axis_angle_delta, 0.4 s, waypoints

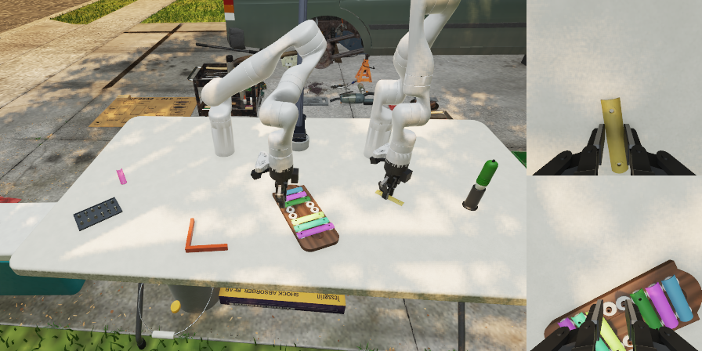R 449 -55 83, 1 4 -100, -100 9 0, 28. L 332 326 26, 0 0 -100, -68 74 1, 24. Camera 1208 -29 790, -78 -9 -62, -9 100 -3

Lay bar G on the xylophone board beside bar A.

right position: 0.0 0.0 0.0
left position: 5.2 -6.7 -0.1; rotation: 0.00 -0.01 1.00 21.4; gripper: 2.4
